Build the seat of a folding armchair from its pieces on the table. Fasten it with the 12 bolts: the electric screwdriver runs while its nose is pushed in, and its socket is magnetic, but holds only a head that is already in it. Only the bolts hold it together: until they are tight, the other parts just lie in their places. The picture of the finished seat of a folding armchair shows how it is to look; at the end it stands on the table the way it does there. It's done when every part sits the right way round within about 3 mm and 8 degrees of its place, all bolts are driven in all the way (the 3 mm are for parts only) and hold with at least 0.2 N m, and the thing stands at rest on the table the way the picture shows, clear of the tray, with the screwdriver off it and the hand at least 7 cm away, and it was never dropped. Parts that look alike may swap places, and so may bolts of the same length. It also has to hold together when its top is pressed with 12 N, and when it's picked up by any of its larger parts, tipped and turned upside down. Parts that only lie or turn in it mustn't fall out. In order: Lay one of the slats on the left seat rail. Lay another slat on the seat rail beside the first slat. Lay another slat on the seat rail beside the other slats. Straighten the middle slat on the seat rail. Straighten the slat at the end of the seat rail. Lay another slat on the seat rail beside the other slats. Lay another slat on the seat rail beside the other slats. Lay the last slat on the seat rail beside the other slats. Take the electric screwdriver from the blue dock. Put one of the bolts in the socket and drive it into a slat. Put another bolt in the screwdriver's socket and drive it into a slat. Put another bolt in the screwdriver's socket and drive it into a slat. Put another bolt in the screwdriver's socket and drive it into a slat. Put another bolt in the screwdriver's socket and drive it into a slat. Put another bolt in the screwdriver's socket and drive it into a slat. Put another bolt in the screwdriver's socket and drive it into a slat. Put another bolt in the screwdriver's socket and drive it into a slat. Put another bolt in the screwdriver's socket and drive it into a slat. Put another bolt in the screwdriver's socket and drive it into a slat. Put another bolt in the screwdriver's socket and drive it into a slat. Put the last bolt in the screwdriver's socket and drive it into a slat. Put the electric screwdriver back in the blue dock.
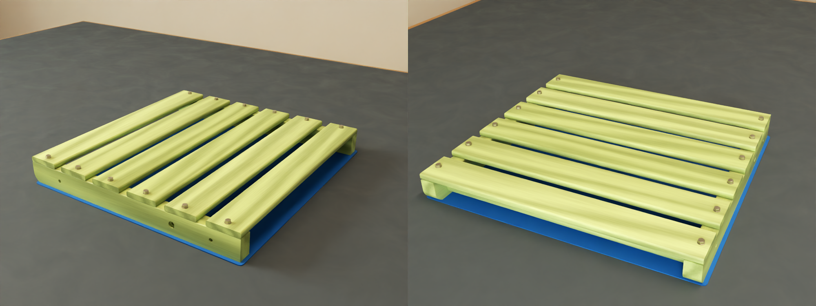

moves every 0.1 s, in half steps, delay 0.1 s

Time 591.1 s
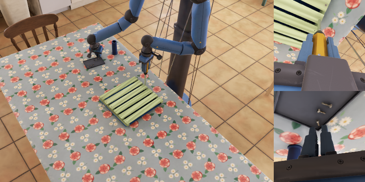C547 R432847662510593536404500527012e494756662 L520805579500600500559500581029e598758584

R500504500 L502504501
L502504501
L500506500
R500500497 L501506498
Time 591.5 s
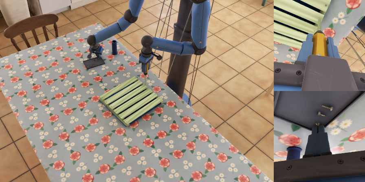C547 R433847662510593536404500527001e494756662 L520805579500600499559501581029e599758584

R499502494 L504504498
R498500493 L504504501
R498500493 L500504503
R498500493 L499504502
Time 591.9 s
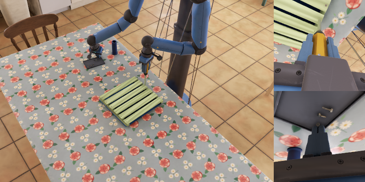C547 R432847661510593536404500527001e493755661 L520806579500600499559501581029e599758584

R498500493500500500508 L497504498
L500504497
R500498500 L504504498
R500490503
